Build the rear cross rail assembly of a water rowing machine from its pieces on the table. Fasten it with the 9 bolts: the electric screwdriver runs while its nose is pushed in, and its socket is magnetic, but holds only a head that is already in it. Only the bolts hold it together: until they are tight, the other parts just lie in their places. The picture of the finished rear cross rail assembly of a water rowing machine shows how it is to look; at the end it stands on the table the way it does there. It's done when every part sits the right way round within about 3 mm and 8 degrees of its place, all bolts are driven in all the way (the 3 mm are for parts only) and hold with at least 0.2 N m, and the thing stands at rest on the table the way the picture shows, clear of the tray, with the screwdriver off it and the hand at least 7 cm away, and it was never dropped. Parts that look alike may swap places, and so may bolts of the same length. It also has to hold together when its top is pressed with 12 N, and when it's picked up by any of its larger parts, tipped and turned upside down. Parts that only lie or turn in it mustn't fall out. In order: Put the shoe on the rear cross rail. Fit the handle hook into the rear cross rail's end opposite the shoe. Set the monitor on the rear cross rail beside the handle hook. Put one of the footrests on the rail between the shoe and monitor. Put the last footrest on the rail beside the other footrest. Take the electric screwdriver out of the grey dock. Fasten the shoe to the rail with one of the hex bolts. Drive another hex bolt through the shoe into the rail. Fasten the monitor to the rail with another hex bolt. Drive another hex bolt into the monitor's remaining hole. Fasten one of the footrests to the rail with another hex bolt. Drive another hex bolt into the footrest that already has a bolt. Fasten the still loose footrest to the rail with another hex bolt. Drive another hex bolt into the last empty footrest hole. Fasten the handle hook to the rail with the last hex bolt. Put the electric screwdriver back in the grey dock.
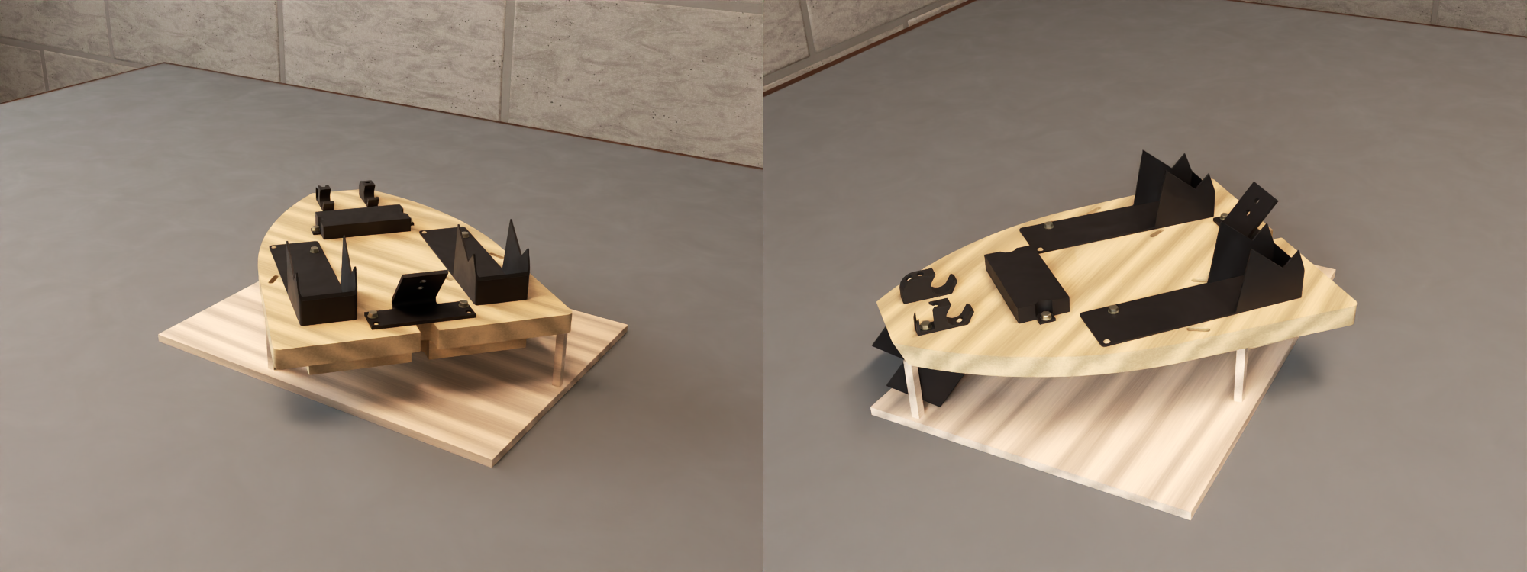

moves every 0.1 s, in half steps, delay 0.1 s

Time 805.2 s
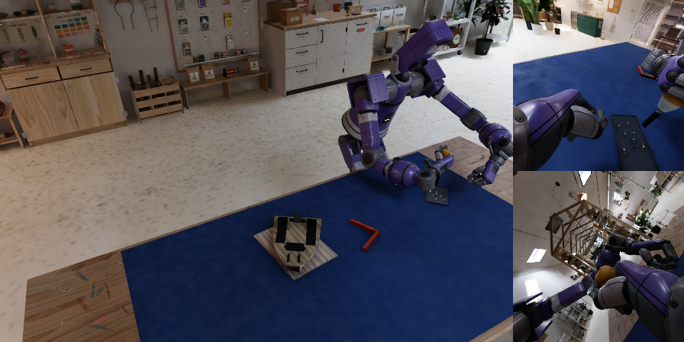C533 R701722615509486599599491489000t536565601i520535572m506534571r491531566e631741631 L732758593440574529522480595000t535435602i521458564m505460564r490462558e767717676

L499554502
L499540502
L499526502
L502512501
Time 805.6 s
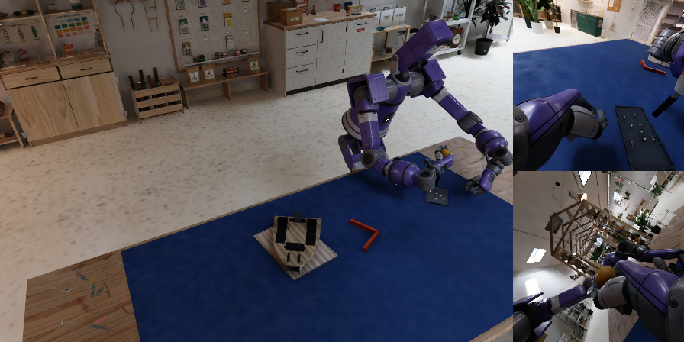C533 R701722615509486599599491489000t536565601i520535572m506534571r491531566e631741631 L732769594440574530522480595000t535435602i521458564m505460564r490462558e763721676

hold
Rr499510487
hold
hold
hold
hold
hold
Rm500509487
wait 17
Ri501508484
hold
hold
Ri502508484
R500510500
R501530498497498501500e490494491
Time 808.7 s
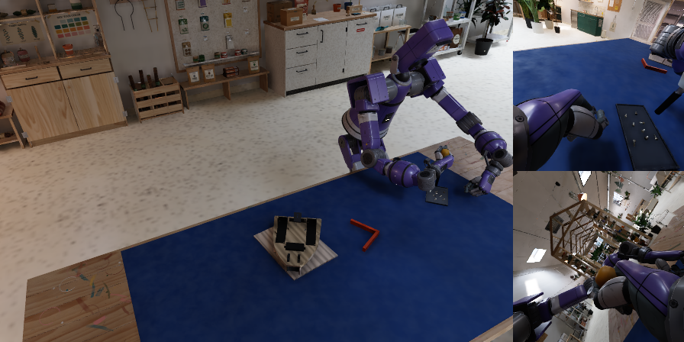C533 R701722615509486599599491489000t536565602i519535572m505534571r491531566e631741631 L732771594440574529522480595000t535435602i521458564m505460564r490462558e763721676

R501544498
R499546497
R500532500
R500514500r499510486 L500500500
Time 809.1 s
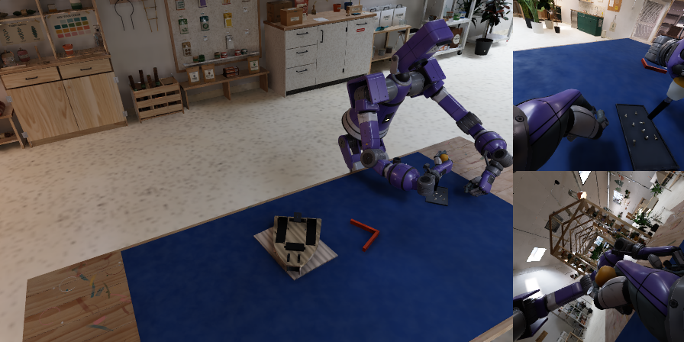C533 R701730615508486599599491490000t536565602i519535572m505534571r491531566e631741630 L732771594440574529522480595000t535435602i521458564m505460564r490462558e763722676

hold
R500500500
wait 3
R500498500498500499500
hold
Rr500510487
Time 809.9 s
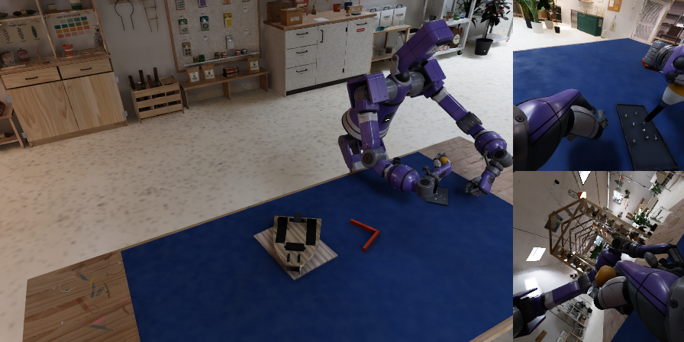C533 R701732615508487599599491490000t536565601i520535572m505534571r491531566e631741630 L732771594440574529522480595000t535435602i521458564m505460564r490462558e763722676

hold
hold
Ri503508484
hold
hold
Rr499510487
hold
Ri502508484
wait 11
R500500500
R500506500
R500510500
R500510500
R500508500
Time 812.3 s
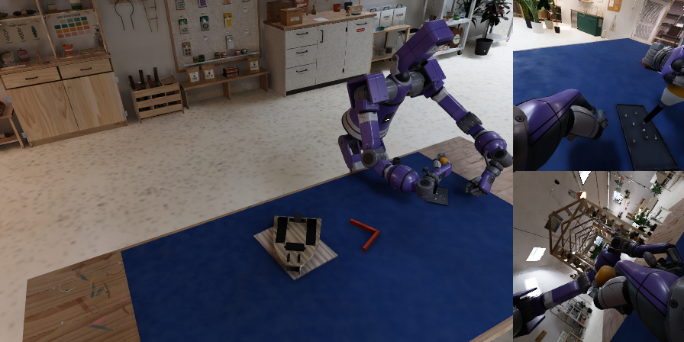C533 R701734615508487599599491490000t536565601i520535572m505534571r491531566e632741630 L732771594440574529522480595000t535435602i521458564m505460564r490462558e763722676

R500506500
R500506500
R500506500
R499506502
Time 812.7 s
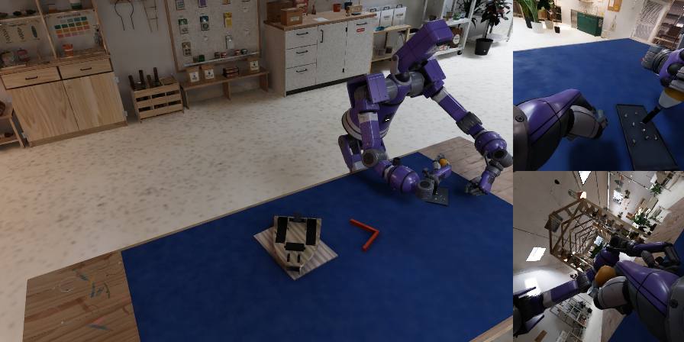C533 R701735614508487599599491490000t536565601i520535572m505534571r491531566e632741630 L732771594440574529522480595000t535435602i521458564m505460564r490462558e763722676

R499506502
R500498500
hold
hold
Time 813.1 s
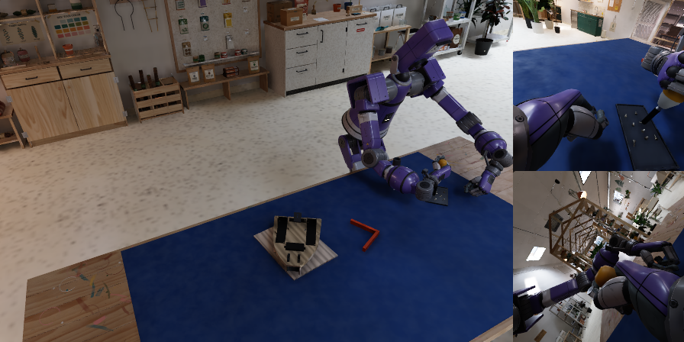C533 R701736615508487599599491490000t536565601i520535572m505534571r491531566e632741630 L732771594440574529522480596000t535435602i521458564m505460564r490462558e763722676

hold
hold
hold
hold
R499500502
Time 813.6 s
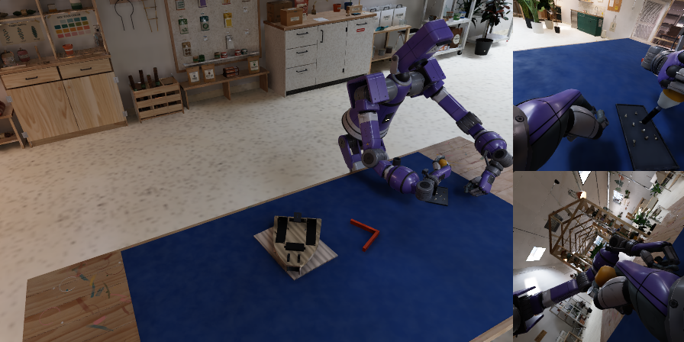C533 R701735614508487599599491490000t536565601i520535572m505534571r491531566e632741630 L732771594440574529522480595000t535435602i521458564m505460564r490462558e763722676

hold
R499500504
R497502503
hold
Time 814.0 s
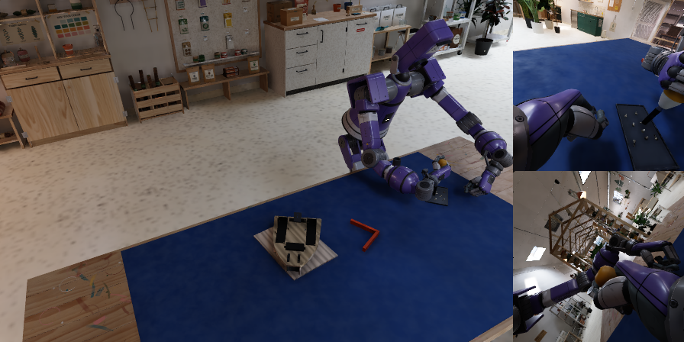C533 R701736615508487599599491490000t536565601i520535572m505534571r491531566e632741630 L732771594440574529522480595000t535435602i521458564m505460564r490462558e763722676

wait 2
R500500500
hold
R501500498
Rm500509486
R503500499
hold
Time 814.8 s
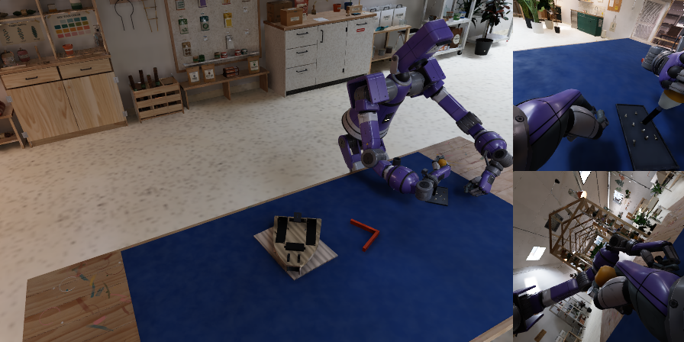C533 R701736615508487599599491490000t536565601i520535572m505534571r491531566e632741630 L732771594440574529522480595000t535435602i521458564m505460564r490462558e763722676

hold
Ri501508484
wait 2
R501500498i502508484
R502500494498504499500t497508495
R505500491498510499500
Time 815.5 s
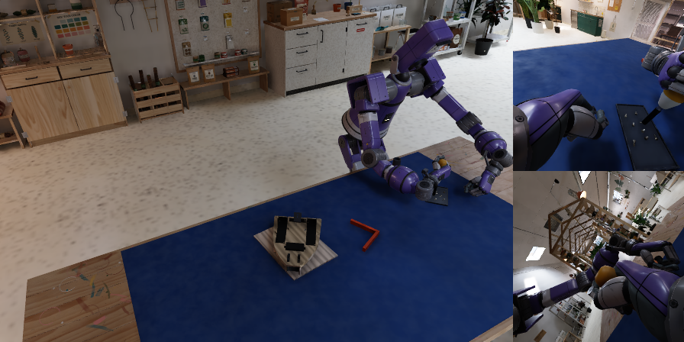C533 R701736615508487599599491490000t536566601i519535572m505534571r491531566e632741630 L732771594440574529522480596000t535435602i521458564m505460564r490462558e763722676

R511498487500516500500
R515498480500522500500
R519500473500528500500
R523500470500532500500
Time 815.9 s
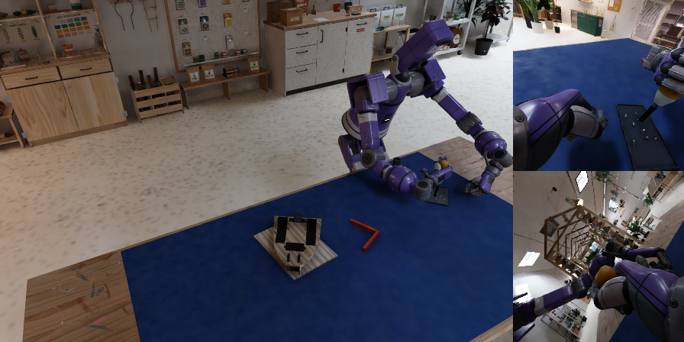C533 R703736612519488597598491480000t536566602i519535572m505534571r491531566e631742631 L732771594440574529522480595000t535435602i521458564m505460564r490462558e763722676

R523500470500536500500
R523500468498536499500
R522500465500536500500m500509487
R524500464501536498500
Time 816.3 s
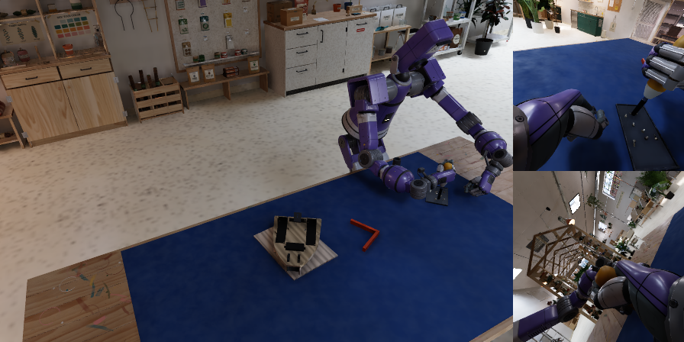C533 R709736605541488590590491457000t536566602i519535572m505534571r491531566e629744635 L732771594440574529522480596000t535435602i521458564m505460564r490462558e763722676

R525500468501538498500
R525500475500538500500t498508495r499510488
R522500484500534500500
R520500490500528500500
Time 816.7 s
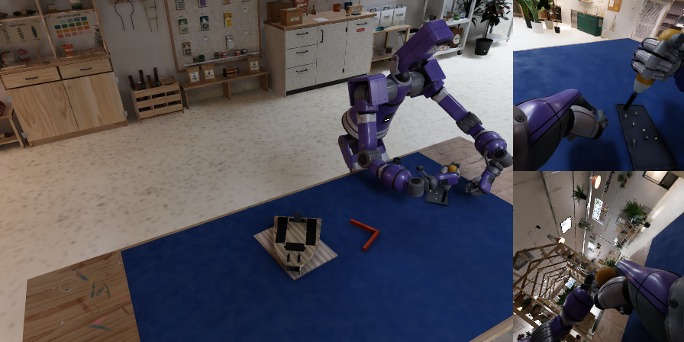C533 R715736598563487576576490436000t536566601i519535572m505534571r491531566e629747641 L732771594440574529522480595000t535435602i521458564m505460564r490462558e763722676

R517500493500520500500
R513500492500512500500
R508500490i503508484
R506500489r499510487
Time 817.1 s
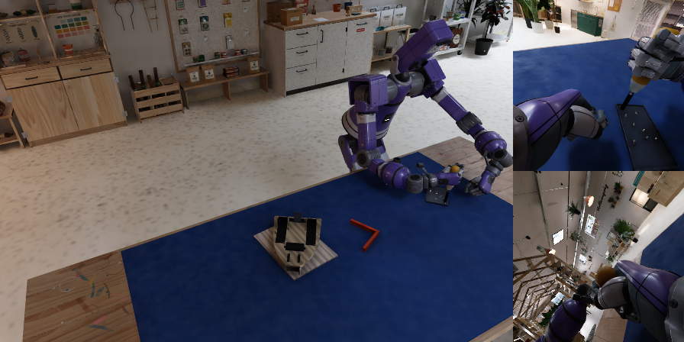C533 R719736596574488566565490425000t536566602i519535572m505534571r491531566e630750646 L732771594440574529522480595000t535435602i521458564m505460564r490462558e763722676

R504500489
R501500490
Rt498503498
Rt498501500
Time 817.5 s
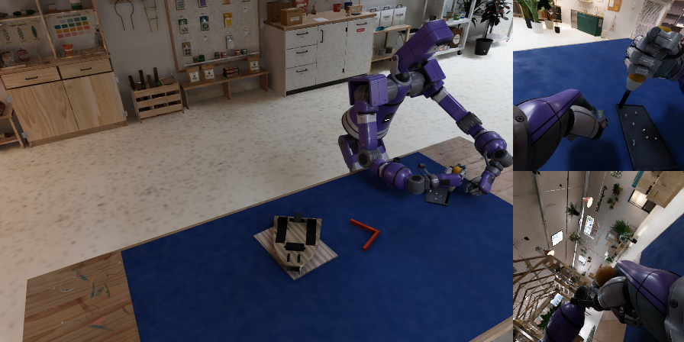C533 R720736593575487565565491424000t536566601i520535572m505534571r491531566e631749644 L732771594440574529522480596000t535435602i521458564m505460564r490462558e763722676

Rt498500500
hold
Re535504516
R500498500i502508485
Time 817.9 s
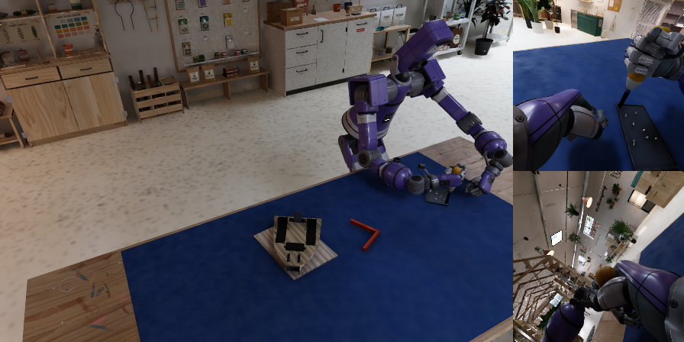C533 R720736593575487565565491424000t537563603i520535571m505534571r491531566e631749644 L732771594440574529522480596000t535435602i521458564m505460564r490462558e763722676

R500492500e510500503
R500490506496494501500e483496486
R505494518491486508500m501509487e475490473
R511502531485476514500e468484458
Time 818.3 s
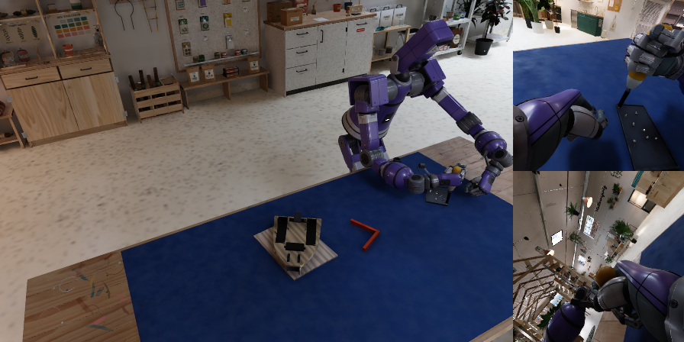C533 R719735594574488566566491425000t536563603i520535571m505534571r491531566e634749645 L732771594440574529522480595000t535435602i521458564m505460564r490462558e763722676

R515508543479468520500e467474445
R515518551475464525500i501509485
R510520552474462527500
R506524552474460527500m500509487
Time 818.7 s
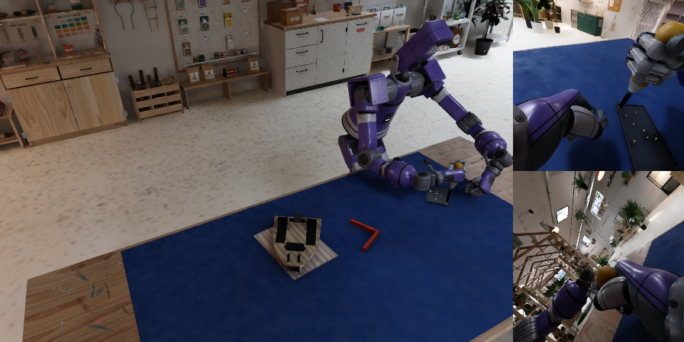C533 R722738604556509582583492444000t536563603i520535571m506534571r491531566e629744634 L732771594440574529522480596000t535435602i521458564m505460564r490462558e763722676

R503524549475462525500
R498526550474460527500t498503499
R493528548474460527500t498504498
R488530544472462527500t497504498
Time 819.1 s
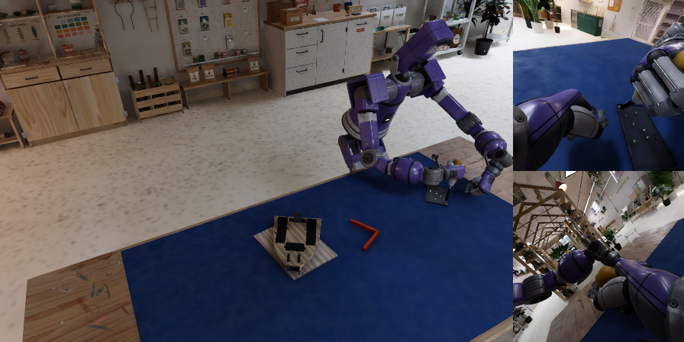C533 R721744614532529590594500467000t536563603i519535571m506534571r491531566e630740628 L732771594440574529522480595000t535435602i521458564m505460564r490462558e763722676

R484530543473462525500t498503498
R482530541472460527500t499502499r500510487e512472468
R478532535474460527500
R473534531475462525500i502509485
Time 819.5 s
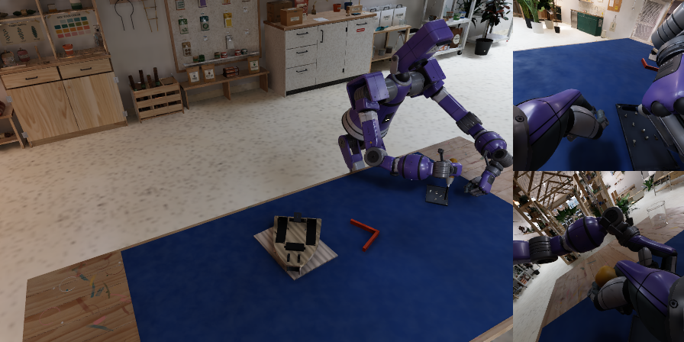C533 R717751623499548588599514493000t535563603i519535571m506534571r491531566e633735623 L732771594440574529522480595000t535435602i521458564m505460564r490462558e763722676

R469534530475462525500
R466532527473460525500
R463530522473460525500
R463530517475462524500
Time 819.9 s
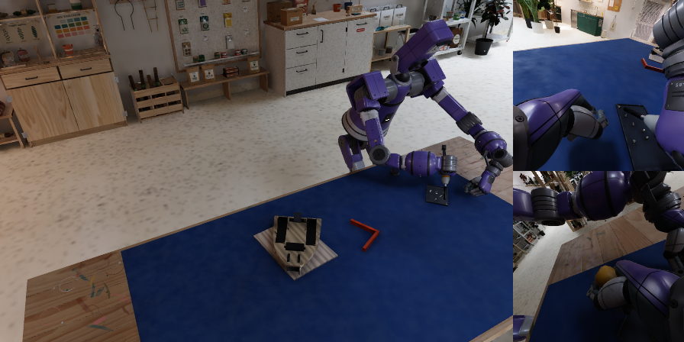C533 R709759629467559574593533516000t536563603i519535571m506534571r491531566e636731619 L732771594440574529522480595000t535435602i521458564m505460564r490462558e763722676

R467530510478468522500e511480485
R475528505484478516500e506480483
R488522498491490508500r499510486
R497518497496496501500e500492494
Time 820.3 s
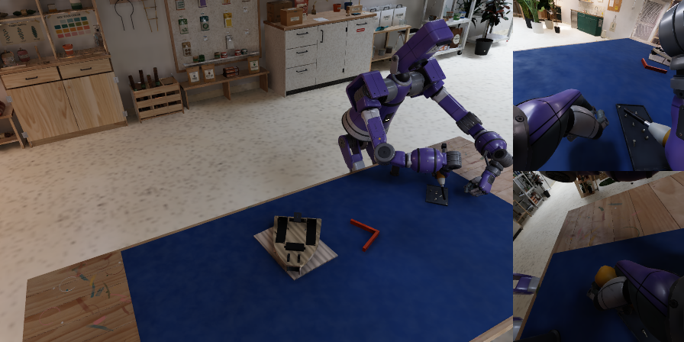C533 R701766630442561554581550530000t536563603i519535571m506534571r491531566e639728616 L732771594440574529522480595000t535435602i521458564m505460564r490462558e763722676

R501514498
R501510498
hold
hold
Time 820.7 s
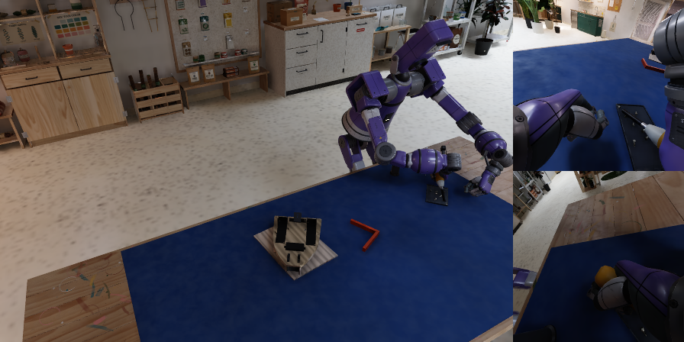C533 R701769630442562552581550531000t536563603i519535571m506534570r491530566e639727616 L732771594440574529522480596000t535435602i521458564m505460564r490462558e763722676

Ri502509486
hold
Rr499510487
hold
hold
hold
hold
hold
hold
hold
hold
hold
hold
hold
Rm500509488
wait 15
R503500499
R504500493r500511488
R506500489
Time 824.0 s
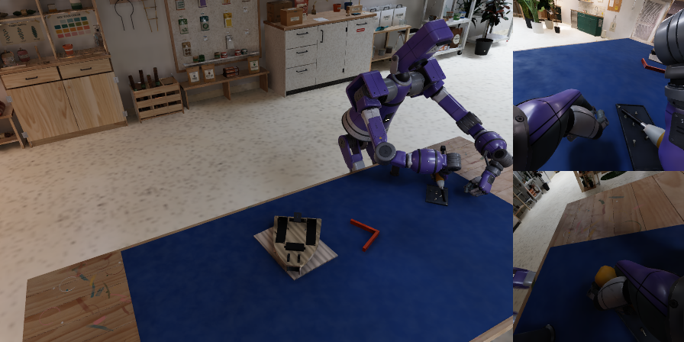C533 R701769630442562552581550530000t536563603i520535572m506534571r491530566e639727616 L732771594440574529522480595000t535435602i521458564m505460564r490462558e763722676

R504498489
R501500492r499510487
R501500492503500499500m499509487
R500500494
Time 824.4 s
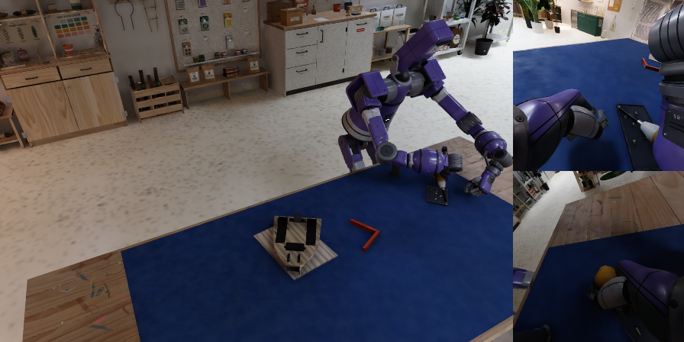C533 R702769628442563552581550530000t536563603i520535572m506534571r491531566e640726615 L732771594440574529522480595000t535435602i521458564m505460564r490462558e763722676

R500500494
hold
R504502495501500496500
R506504496501504490500m500509487
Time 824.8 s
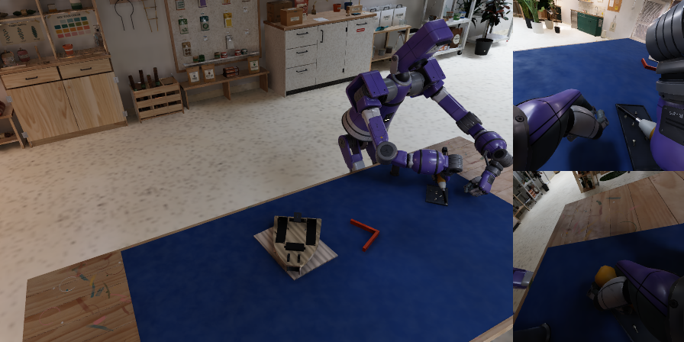C533 R702769627442563552581550530000t536563603i520535572m505534571r491531566e640726615 L732771594440574529522480596000t535435602i521458564m505460564r490462558e763722676

R509504499501508479500
R512506502500512473500
R514506502500516466500
R515506501499516464500
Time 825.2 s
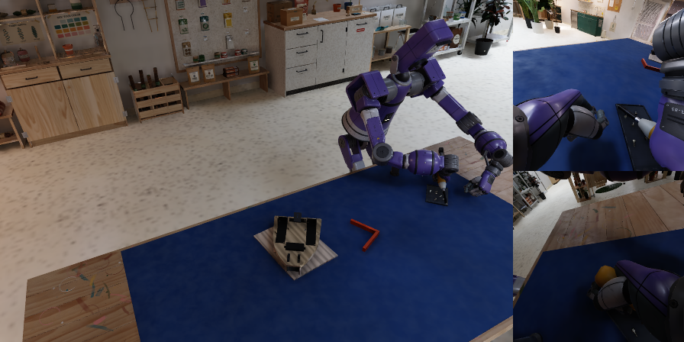C533 R704770627454570555588540524000t536563603i520535572m505534571r491531566e635728616 L732771594440574529522480596000t535435602i521458564m505460564r490462558e763722676

R515506501499516464500
R517506499499516464500
R517504499498518461500
R515502499498518461500m501509487
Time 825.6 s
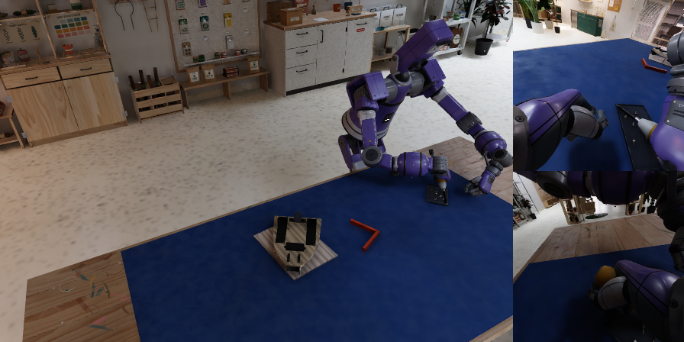C533 R708772627480579558598517511000t536563603i520535572m505534571r491531566e625734621 L732771594440574529522480596000t535435602i521458564m505460564r490462558e763722676

R515500499499516464500r499510487
R516500497499516464500
R518500497499516464500
R516498497499516464500
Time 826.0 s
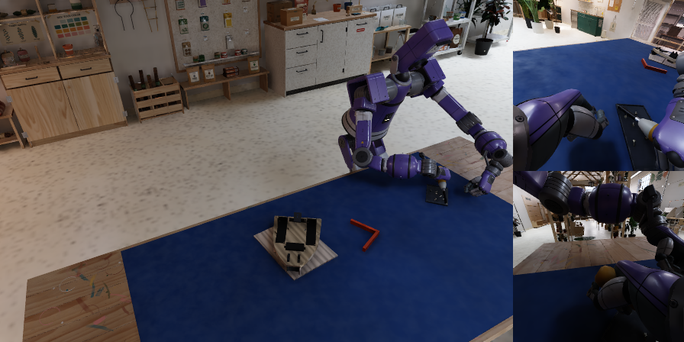C533 R712772627509582556600491497000t536563603i520535572m506534570r491531566e617739628 L732771594440574529522480596000t535435602i521458564m505460564r490462558e763722676

R516498497499516464500
R516498495497518463500
R517496493497518463500m500509488
R515494492499516464500
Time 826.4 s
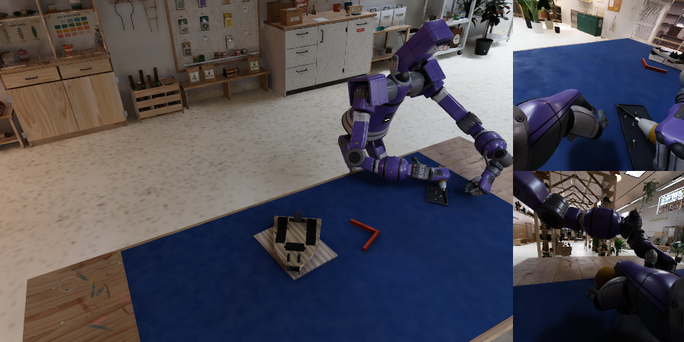C533 R717772626537578551593466485000t536563603i520535572m506534570r491531566e612744637 L732771594440574529522480596000t535435602i521458564m505460564r490462558e763722676

R515494492499516464500
R513496494499516466500
R513494494499512470500
R508494496501508479500
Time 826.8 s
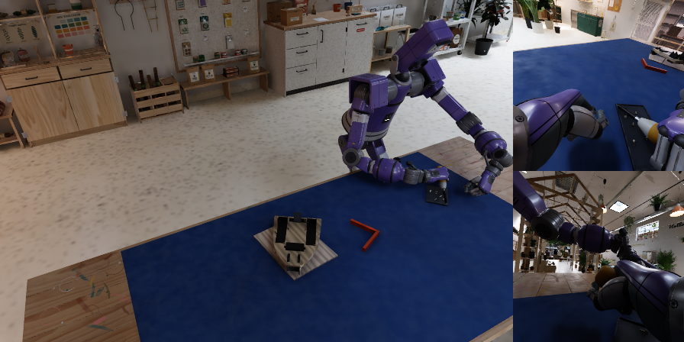C533 R721770625561566543579444475000t536563603i520535572m506534570r491531566e612749649 L732771594440574529522480596000t535435602i521458564m505460564r490462558e763722676

R502492501
R500490506
R500486513
R502484520
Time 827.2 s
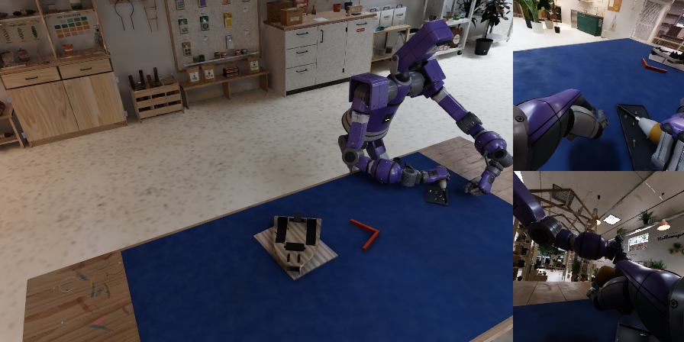C533 R722768624569560540572437471000t536563603i520535572m506534570r491531566e613751653 L732771594440574529522480595000t535435602i521458564m505460564r490462558e763722676

R503482524m499509488r499510486
R504482527e487498502
R504482527
R503486522
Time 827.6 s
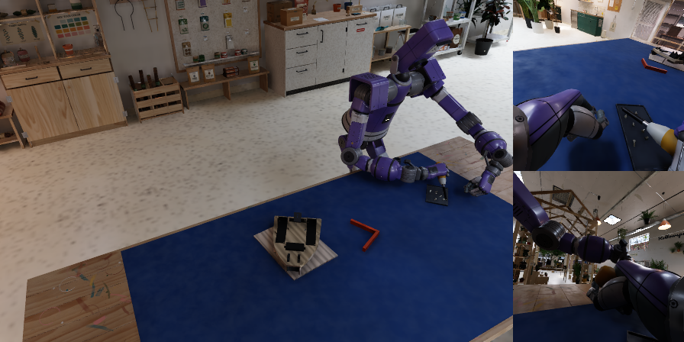C533 R722765629569560541572437471000t536563603i520535572m505534570r491531566e611751654 L732771594440574529522480595000t535435602i521458564m505460564r490462558e763722676

hold
R501498504m500509488
hold
hold
hold
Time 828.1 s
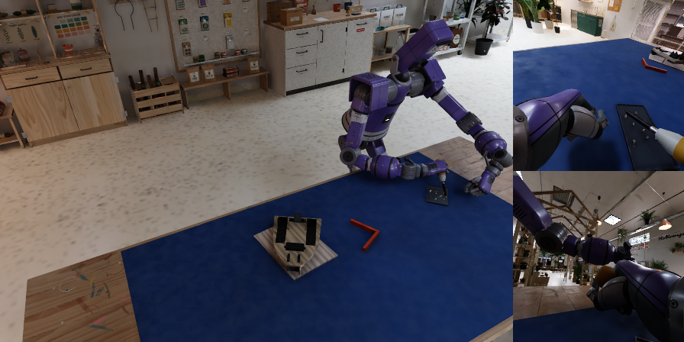C533 R723763632569560541572437471000t536563603i520535572m506534570r491531566e610751655 L732771594440574529522480595000t535435602i521458564m505460564r490462558e763722676

hold
Rm501509488
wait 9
Rm500509488
hold
hold
hold
hold
hold
hold
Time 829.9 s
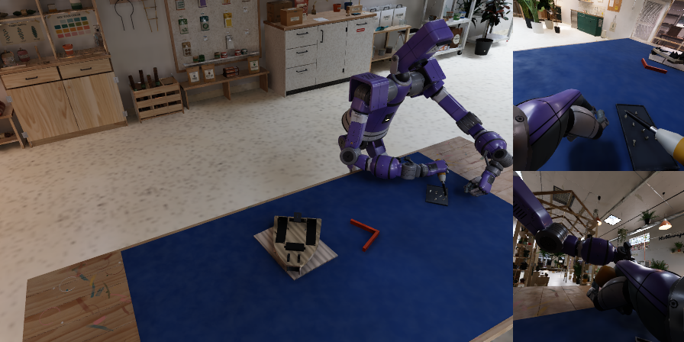C533 R723763632569560541572437471000t536563603i520535572m506534570r491531566e610751655 L732771594440574529522480595000t535435602i521458564m505460564r490462558e763722676

hold
hold
hold
hold
Rm499510488r499510487
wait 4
Rm500509488
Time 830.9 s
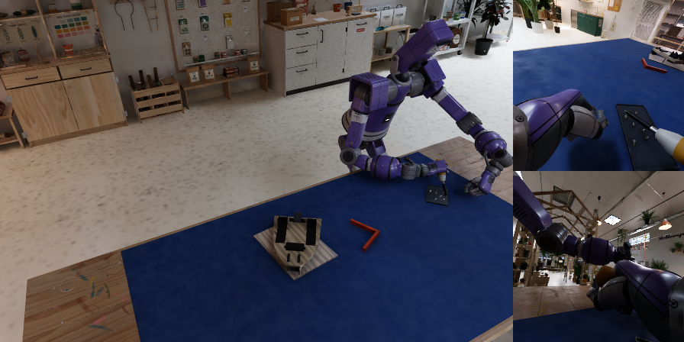C533 R723763632569560541572437471000t536563603i520535572m505534571r491531566e610751655 L732771594440574529522480595000t535435602i521458564m505460564r490462558e763722676

hold
R497488497499502502500
R492476491501502503500
R483468480506504502500m501509488
R475468467510506501500 L498498499
R460460449518510502500 L490492499
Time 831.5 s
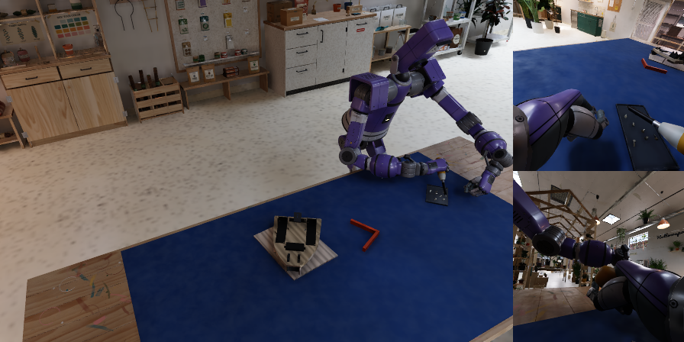C533 R721760630569559541572438469000t536563603i520535572m505534571r491531566e608750653 L732771594440574529522480595000t535435602i521458564m505460564r490462558e763722676

R447452436522514503500 L476480496500498500500
R441448430526516504500 L457468496499494502500
R441448430527516502500 L441456495499492502500
R439450429525516500500e455472477 L427450491499492502500
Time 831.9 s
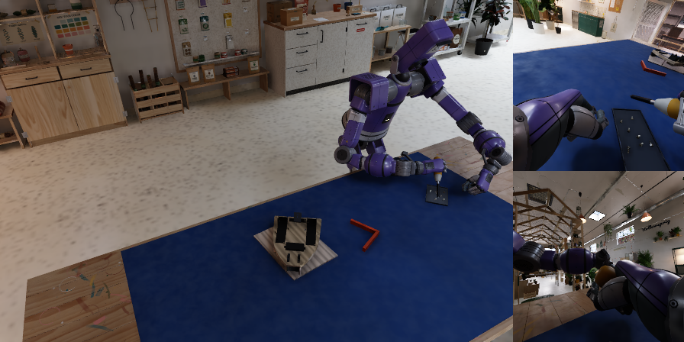C533 R711750618572554544569445453000t536563603i520535572m506534571r491531566e600746649 L727767593439574528521481596000t535435602i521458564m505460564r490462558e763722676

R437450429526516498500r500510487 L418446488499492504500
R432452431526518498500 L411446488499492504500
R427452434524518497500m500509488 L409450487499490504500
R425454440525516495500 L407456488499490504500
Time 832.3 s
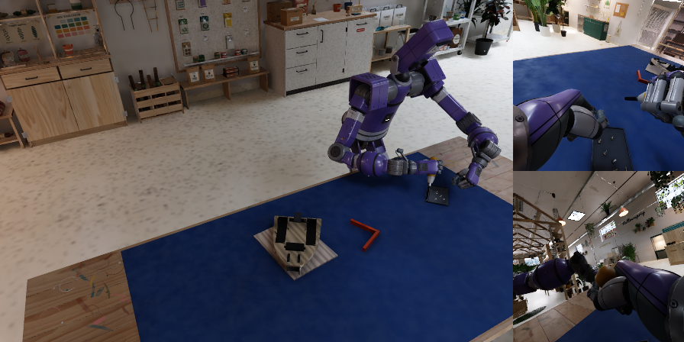C533 R699740603578544545562456435000t536563603i520535572m506534571r491531566e591740645 L711756591436573524515482597000t535435602i521458564m505460564r490462558e762722675

R424456442523514495500 L404460490499490504500
R420454442523514493500 L405464488497490503500e471498472
R417454445521514492500 L408470487497488503500
R414458447522514490500e462472507 L405474488499488504500
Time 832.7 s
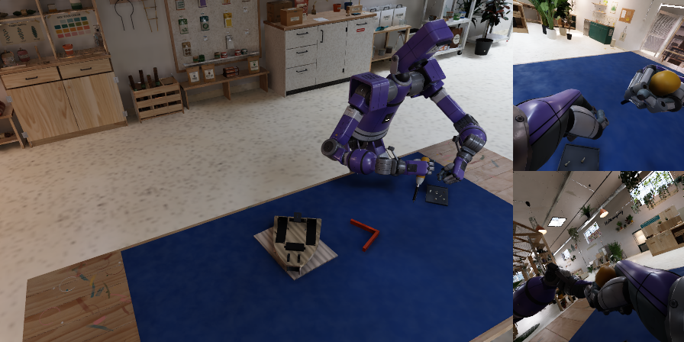C533 R683729591584533543552466422000t536563603i520535572m506534571r491531566e583735645 L691747588433572518508483598000t535435602i521458564m505460564r490462558e757722670

R411462450522514490500 L402478491499488504500
R410464454520514490500 L400484490499490502500
R408462459519514487500 L398492490499490502500
R406462465517512487500 L397500487497488503500
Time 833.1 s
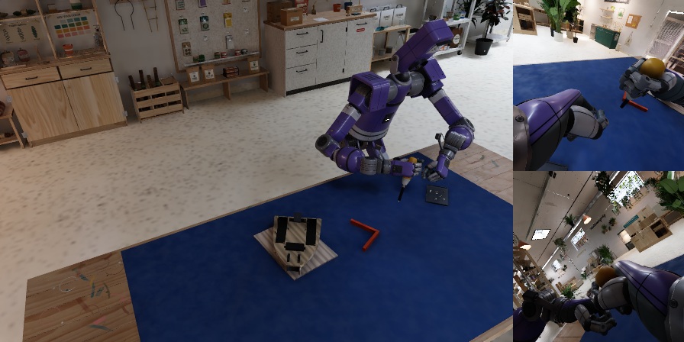C533 R665721580591519538542476412000t536563603i520535572m506534571r491531566e576730647 L671743585430571512501484599000t535435602i521458564m505460564r490462558e747723664

R404460471518512485500r499510486 L399506488497488503500
R404462477516510484500e477484518 L411508488499490504500e438502478
R402464478514508483500 L427510491499492502500e458488476
R399466482512508483500m499509487 L446510493497492501500e473484479
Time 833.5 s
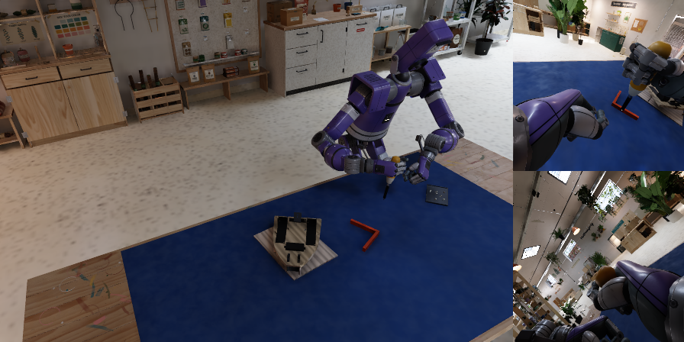C533 R645712573595504531531484406000t536563603i520535572m506534571r491531566e572727651 L650743582428569506494485599000t535435602i521458564m505460564r490462558e733725658

R403468487512506483500 L464510494
R426476495509504486500e505510510 L482504496
R451482496507504492500r499510487
R478492497503502497500m500509488 L500500500e503496497
